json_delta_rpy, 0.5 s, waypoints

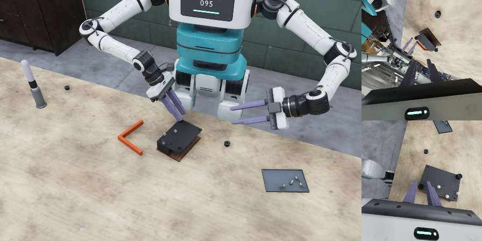R 392 -28 84, 6 56 -82, 99 -12 -1, 29. L 471 189 206, 1 -91 -42, 71 31 -64, 36. Base. Camera 1271 244 918, -70 -22 -68, -29 96 -1

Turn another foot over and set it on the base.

{"right": {"position": {"x": 2.9, "y": -9.6, "z": 25.0}, "rotation": {"roll": 1.7, "pitch": 21.6, "yaw": -26.1}, "grip": 0.28}, "left": {"position": {"x": -9.6, "y": -2.9, "z": -30.0}, "rotation": {"roll": 14.1, "pitch": -33.9, "yaw": -21.4}}}
